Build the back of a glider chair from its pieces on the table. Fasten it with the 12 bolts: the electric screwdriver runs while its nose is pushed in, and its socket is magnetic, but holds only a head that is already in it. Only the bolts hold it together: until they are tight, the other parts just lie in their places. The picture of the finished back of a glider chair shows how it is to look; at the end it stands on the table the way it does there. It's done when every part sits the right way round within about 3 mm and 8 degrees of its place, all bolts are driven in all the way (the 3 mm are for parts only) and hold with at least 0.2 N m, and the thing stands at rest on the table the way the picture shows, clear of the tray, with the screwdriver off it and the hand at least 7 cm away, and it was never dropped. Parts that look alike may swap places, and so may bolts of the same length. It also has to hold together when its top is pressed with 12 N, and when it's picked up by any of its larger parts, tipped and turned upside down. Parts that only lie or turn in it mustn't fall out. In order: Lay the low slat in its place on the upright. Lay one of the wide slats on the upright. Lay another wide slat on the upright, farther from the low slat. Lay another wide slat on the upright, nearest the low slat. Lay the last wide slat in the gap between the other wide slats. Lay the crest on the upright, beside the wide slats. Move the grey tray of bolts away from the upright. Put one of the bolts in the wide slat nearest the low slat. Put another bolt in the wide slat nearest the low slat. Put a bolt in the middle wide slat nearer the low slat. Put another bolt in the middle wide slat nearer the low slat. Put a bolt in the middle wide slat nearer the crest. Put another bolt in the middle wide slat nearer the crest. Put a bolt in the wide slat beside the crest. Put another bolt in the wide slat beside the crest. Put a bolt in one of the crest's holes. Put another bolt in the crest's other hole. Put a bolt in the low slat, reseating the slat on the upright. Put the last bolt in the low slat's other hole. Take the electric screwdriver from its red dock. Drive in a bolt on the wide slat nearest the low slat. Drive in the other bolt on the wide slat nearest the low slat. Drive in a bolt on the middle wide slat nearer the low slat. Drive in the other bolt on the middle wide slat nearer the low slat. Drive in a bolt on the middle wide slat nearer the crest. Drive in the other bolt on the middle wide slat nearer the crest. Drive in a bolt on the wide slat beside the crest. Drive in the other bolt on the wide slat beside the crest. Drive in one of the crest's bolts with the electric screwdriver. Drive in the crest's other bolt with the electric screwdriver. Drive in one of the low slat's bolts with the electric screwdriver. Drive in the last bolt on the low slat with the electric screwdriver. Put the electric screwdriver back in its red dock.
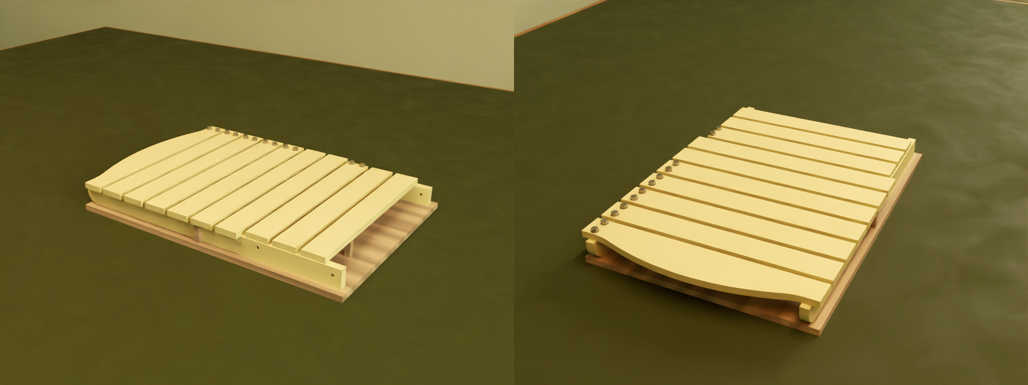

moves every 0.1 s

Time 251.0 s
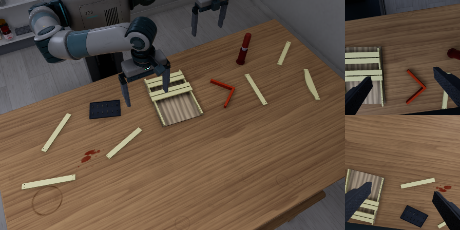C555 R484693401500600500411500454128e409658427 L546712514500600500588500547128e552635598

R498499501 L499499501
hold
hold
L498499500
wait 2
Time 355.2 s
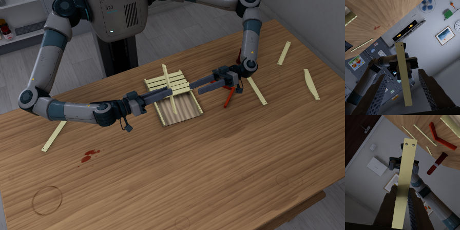C555 R504718430589500546460550577023e365734427 L528725437411500454540450423066e595703551

L488505490
L484509486
L478512481
L473514477
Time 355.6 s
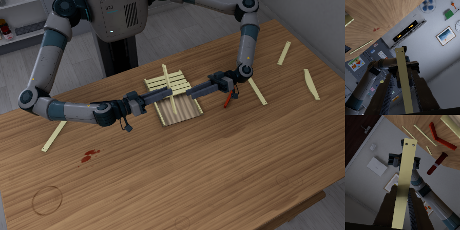C555 R504718430589500546460550577023e365734427 L522729431411500454540450423038e593705545

L470513476
L471513478
L475509482e488507476
L478506486
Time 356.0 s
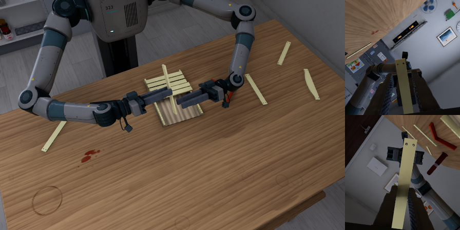C555 R504718430589500546460550577023e365734427 L513733423411500454540450423038e589709536

L483503490
R500500501 L488502494
L492500496
L495500498
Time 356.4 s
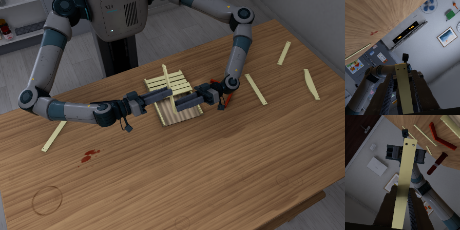C555 R504718430589500546460550577023e365734427 L508735421411500454540450423038e587710532

hold
hold
hold
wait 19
L499499501500500500496
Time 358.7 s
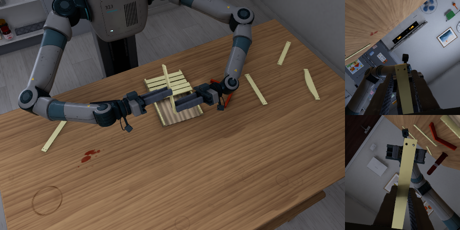C555 R504718430589500546460550577023e365734427 L508735421411501454540450423037e586710532

hold
L499499501500500500496
hold
L500499501500500500496
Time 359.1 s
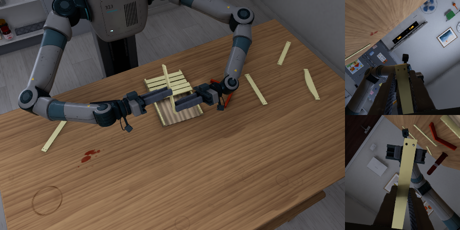C555 R504718430589500546460550577023e365734427 L508735421411501454540450423026e586710532

hold
L500499501500500500496
hold
L499499501500500500496
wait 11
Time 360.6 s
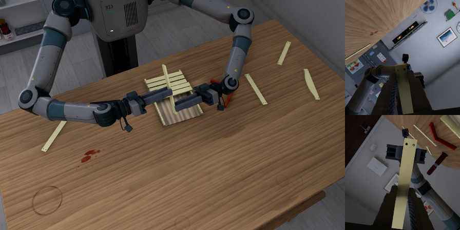C555 R504718430589500546460550577023e365734427 L508735421411500454540450423024e586710532

R500499501500500500529
hold
hold
L500498501
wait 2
